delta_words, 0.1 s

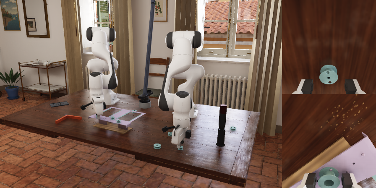R -292 585 1592, 0 100 0, -32 0 95, 36. L 207 635 1273, -1 100 0, 45 0 89, 44. Camera 669, 0 27 96, 100 1 0

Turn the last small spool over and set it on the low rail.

R right 0 L left 1 ccw 5 tipright 1
